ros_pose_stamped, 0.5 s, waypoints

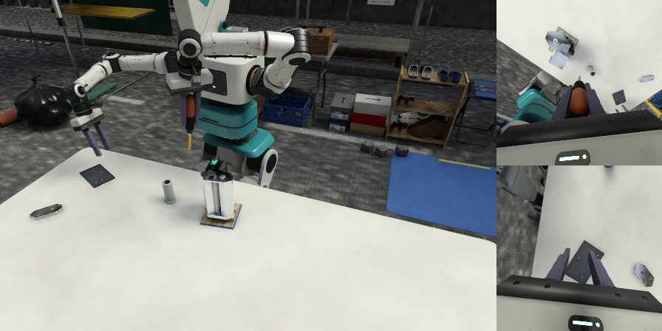R 440 -353 121, 0 27 -96, 97 21 6, 46. L 401 139 380, -6 -21 -98, 87 -49 5, 29. Base. Camera 1114 838 887, -68 -45 -58, -54 84 -2
right_pose: {position: {x: 0.4396, y: -0.3534, z: 0.1211}, orientation: {x: -0.617, y: -0.775, z: -0.108, w: 0.086}}
right_gripper: {position: 0.0458}
left_pose: {position: {x: 0.4015, y: 0.1388, z: 0.3796}, orientation: {x: 0.860, y: 0.499, z: -0.081, w: 0.076}}
left_gripper: {position: 0.0294}
base: {forward: 0.0000, left: 0.0000, turn_left: 0.000}

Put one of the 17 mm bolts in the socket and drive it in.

right_pose: {position: {x: 0.4599, y: -0.3879, z: 0.0549}, orientation: {x: -0.559, y: -0.829, z: -0.004, w: 0.006}}
left_pose: {position: {x: 0.3992, y: 0.2518, z: 0.3848}, orientation: {x: 0.895, y: 0.446, z: -0.024, w: 0.023}}
left_gripper: {position: 0.0194}
base: {forward: -0.0002, left: 0.0000, turn_left: 0.000}
